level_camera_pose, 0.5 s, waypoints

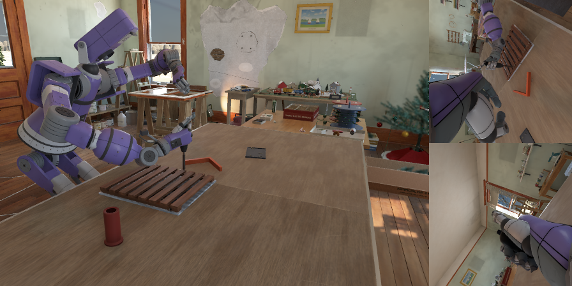R -106 267 1145, 14 -34 93, 98 -11 -19, 0, tips 66 95 79, 21 34 77, 5 29 63, -11 28 60. L -120 195 1449, 64 76 -5, 17 -9 98, 2, tips 18 -35 107, 18 -60 108, 6 -44 74, -10 -40 66. Base. Camera 1237, 1 29 96, 100 -2 0
R474567536514466593598489481000t500500500i500500500m500500500r500500500 L470549612564576495517491598002t500500500i500500500m500500500r500500500 B500500500

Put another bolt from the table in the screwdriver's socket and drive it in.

R474570536514467593598489482000t497501500i500500496m500502498r500501499 L470549612564576495517492598003
